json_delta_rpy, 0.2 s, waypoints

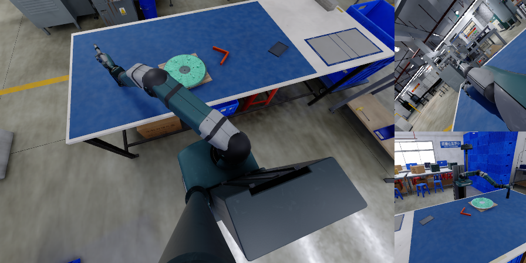R 778 499 190, 35 94 0, 94 -35 0, 0, tips 64 96 80, 22 53 82, 5 53 83. Base. Camera -7 155 725, 34 -12 -93, -33 -95 0

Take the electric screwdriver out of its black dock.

{"arm": {"position": {"x": -0.3, "y": -0.2, "z": -0.8}, "rotation": {"roll": 0.0, "pitch": 0.0, "yaw": 0.1}, "thumb": {"thumb_x": -0.7, "thumb_y": 0.1, "thumb_z": -0.1}, "index": {"index_x": 0.0, "index_y": -1.4, "index_z": -3.5}, "middle": {"middle_x": 0.0, "middle_y": -1.6, "middle_z": -3.7}}}
